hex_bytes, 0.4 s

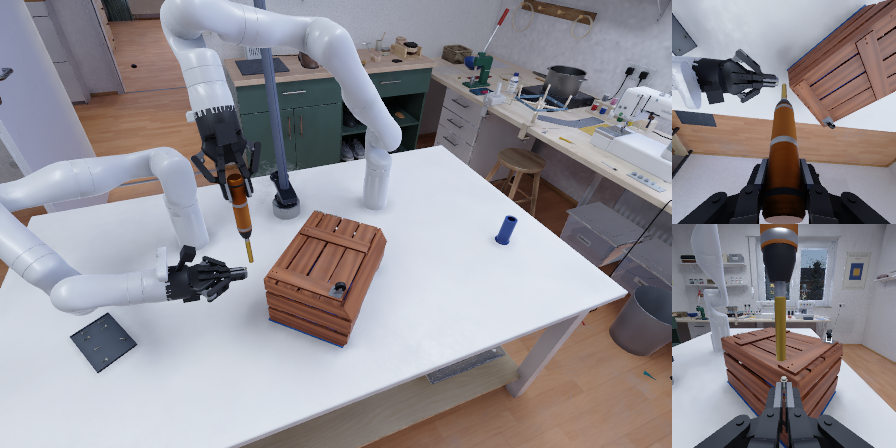R -218 625 554, 92 15 35, 35 0 -93, 2. L -184 391 571, 23 88 -41, 88 -1 48, 31. Camera 807, 2 64 77, 100 -3 0

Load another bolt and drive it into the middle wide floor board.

8008007FF800800800FAE81A76582A800800800FCC
